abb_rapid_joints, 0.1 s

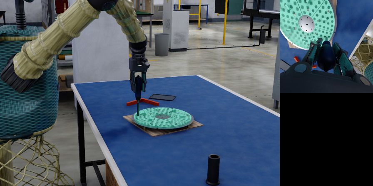R joints 137 28 50 121 -59 -60 -29, 586 -48 179, 0 2 -100, -99 -15 -1, 34. Torso joints 514. Base. Camera 370 -1765 646, 12 95 -27, 99 -13 0
MoveAbsJ [136.6,28.3,49.8,121.5,-58.6,-59.8,-28.7], vmax, fine, tool0;
g_MoveTo 33.9;
Set_torso [513.6];
Set_base [0.0,0.0,0.0];

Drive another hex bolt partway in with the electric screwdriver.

MoveAbsJ [136.8,28.2,49.8,121.4,-58.5,-60.1,-28.8], vmax, fine, tool0;
g_MoveTo 24.0;
